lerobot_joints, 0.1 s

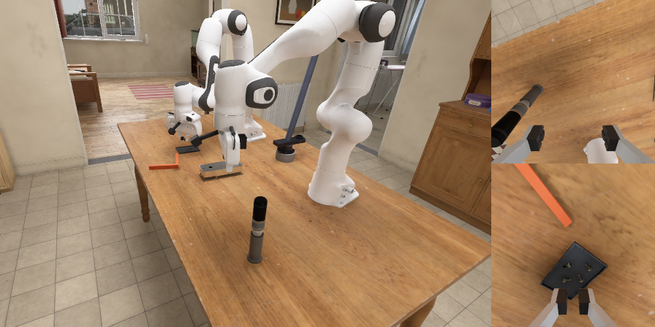R joints 7 10 4 155 -2 15 -22, 456 -281 75, 1 0 -100, 57 -82 0, 13. L joints 14 -7 -14 139 -2 48 -18, 532 361 256, 0 -1 -100, -32 -95 1, 66. Camera 879 1028 630, -47 -76 -45, -87 50 6
{"right_j1.pos": 7.4, "right_j2.pos": 9.7, "right_j3.pos": 3.5, "right_j4.pos": 155.2, "right_j5.pos": -1.9, "right_j6.pos": 14.7, "right_j7.pos": -22.2, "right_grip.pos": 16, "left_j1.pos": 13.5, "left_j2.pos": -7.4, "left_j3.pos": -13.7, "left_j4.pos": 139.0, "left_j5.pos": -1.9, "left_j6.pos": 48.2, "left_j7.pos": -17.7, "left_grip.pos": 83}

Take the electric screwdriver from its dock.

{"right_j1.pos": 7.4, "right_j2.pos": 9.7, "right_j3.pos": 3.5, "right_j4.pos": 155.2, "right_j5.pos": -1.9, "right_j6.pos": 14.8, "right_j7.pos": -22.2, "right_grip.pos": 16, "left_j1.pos": 10.6, "left_j2.pos": -8.4, "left_j3.pos": -17.0, "left_j4.pos": 138.1, "left_j5.pos": -2.7, "left_j6.pos": 50.0, "left_j7.pos": -24.3, "left_grip.pos": 78}
